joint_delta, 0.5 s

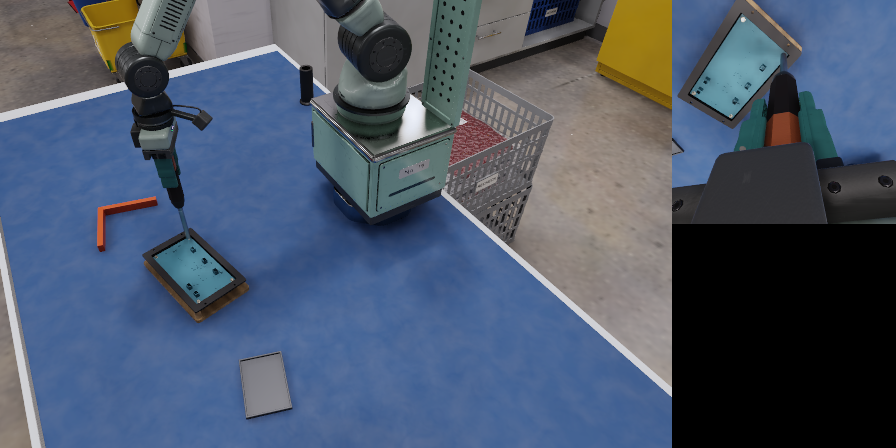R joints 9 32 5 114 -5 34 25, 439 -69 961, 0 0 -100, -43 -90 0, 27. Camera 574 795 1602, -37 -62 -69, -86 51 0

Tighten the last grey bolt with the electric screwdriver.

R501508500501500491499473
